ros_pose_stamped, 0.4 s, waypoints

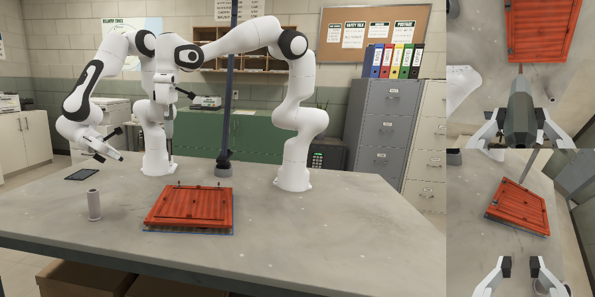R 400 -353 179, 0 89 -45, 86 23 46, 23. L 347 -156 369, 1 0 -100, 98 18 1, 34. Camera 1290 263 494, -95 -20 -25, -21 98 3
right_pose: {position: {x: 0.3997, y: -0.3534, z: 0.1794}, orientation: {x: -0.418, y: -0.742, z: -0.456, w: 0.258}}
right_gripper: {position: 0.0234}
left_pose: {position: {x: 0.3474, y: -0.1560, z: 0.3689}, orientation: {x: 0.641, y: 0.768, z: 0.001, w: 0.003}}
left_gripper: {position: 0.0341}

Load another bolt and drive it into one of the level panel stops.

right_pose: {position: {x: 0.3676, y: -0.4422, z: 0.1494}, orientation: {x: -0.331, y: -0.854, z: -0.372, w: 0.149}}
left_pose: {position: {x: 0.3061, y: -0.1547, z: 0.2939}, orientation: {x: 0.639, y: 0.769, z: 0.002, w: 0.001}}
left_gripper: {position: 0.0000}
